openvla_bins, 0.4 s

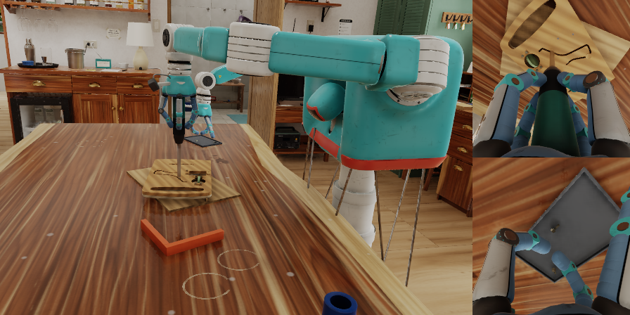R -148 -93 1504, -13 97 21, 80 -3 60, 8, tips 0 -10 111, 94 0 110, 0 11 111, -96 0 108. L -150 -88 981, -5 95 30, -99 0 -16, 24, tips 0 19 122, 16 0 123, 0 -19 123, -22 0 123. Base. Camera 1166, 5 -95 -30

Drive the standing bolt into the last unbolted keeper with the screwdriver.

128 128 128 128 128 128 15 128 128 128 128 128 128 128 128 128 128 128 128 127 133 129 128 128 128 20 128 128 128 128 128 128 128 128 128 128 128 128 128 128 128
